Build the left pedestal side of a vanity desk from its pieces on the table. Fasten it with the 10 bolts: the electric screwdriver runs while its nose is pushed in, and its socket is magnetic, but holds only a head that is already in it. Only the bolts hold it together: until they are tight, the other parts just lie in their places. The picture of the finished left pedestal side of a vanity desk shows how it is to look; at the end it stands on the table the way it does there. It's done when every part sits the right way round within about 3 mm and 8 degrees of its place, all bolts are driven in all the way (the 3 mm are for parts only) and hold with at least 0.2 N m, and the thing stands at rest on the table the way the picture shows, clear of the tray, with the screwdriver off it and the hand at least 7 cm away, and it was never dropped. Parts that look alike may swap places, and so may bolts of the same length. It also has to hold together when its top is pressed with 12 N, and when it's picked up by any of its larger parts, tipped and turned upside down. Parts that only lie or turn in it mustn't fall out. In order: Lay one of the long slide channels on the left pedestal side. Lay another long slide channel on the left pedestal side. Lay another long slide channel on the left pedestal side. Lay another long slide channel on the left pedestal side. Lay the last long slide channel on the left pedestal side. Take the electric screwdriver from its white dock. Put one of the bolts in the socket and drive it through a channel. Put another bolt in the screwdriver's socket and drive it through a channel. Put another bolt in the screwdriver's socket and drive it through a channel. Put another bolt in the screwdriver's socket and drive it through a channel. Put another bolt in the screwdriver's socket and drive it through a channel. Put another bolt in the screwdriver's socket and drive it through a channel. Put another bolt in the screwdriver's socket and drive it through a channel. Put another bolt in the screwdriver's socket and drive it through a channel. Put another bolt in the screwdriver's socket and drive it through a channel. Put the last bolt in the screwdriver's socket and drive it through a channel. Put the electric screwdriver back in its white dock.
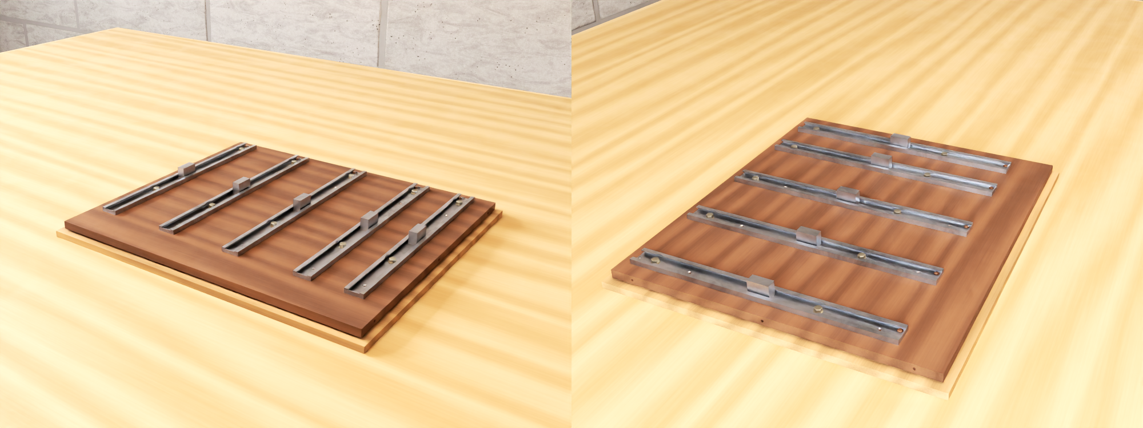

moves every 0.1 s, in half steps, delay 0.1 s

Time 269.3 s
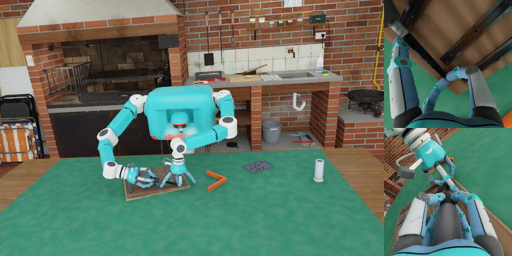C520 R438681577595533502469592478023t500484623i516500623m500519622r480500623e369646644 L470693579491600498473500596000t500506610i587500616m500494610r413500616e540630611

R504496502551520502500t498516492i481509490m492469479r533507478
R503498503549520501500t498516492i481509490m492469479r533507478
R503496503547520502500t498516492i481509490m492469479r533507478
R503498503540516502500t498516492i481509490m492469479r533507478
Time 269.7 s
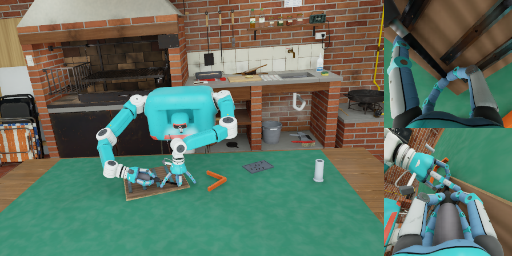C520 R438681577594533500468593519023t500483623i516500623m500519622r481500623e367646645 L470693579491600498473500596000t500506610i587500616m500494610r413500616e540630611

R505494504532512500500t498516491i481509489m492469478r533507477
R504496506508504501500t498516491i481509489m492469478r533507477
R502496505476492501500t498516492i481509490m492469479r533507478
R502496505450480501500t498516492i481509490m492469479r533507478
